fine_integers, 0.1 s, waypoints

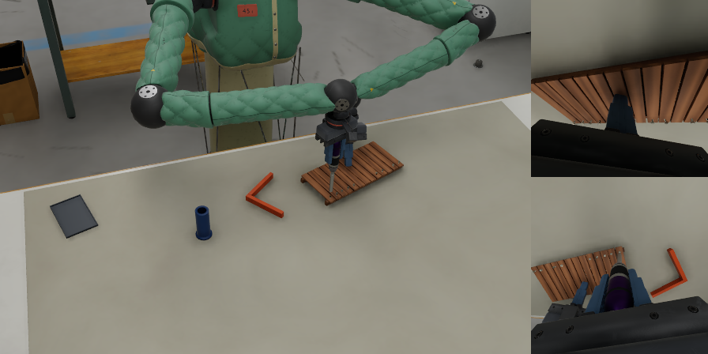R 747 42 184, 1 0 -100, 30 -95 0, 30. L 630 150 37, 42 -6 -90, 15 99 0, 0. Base. Camera 1988 -551 1357, -70 22 -68, 29 96 1
74678,4237,18352,31038,4751,106,2953,62991,14954,3681,1986,26941,-450,0,0,0,0

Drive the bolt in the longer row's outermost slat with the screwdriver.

74863,4331,17477,31361,1054,77,1949,63033,15069,3155,1991,26980,-358,0,0,-50,0
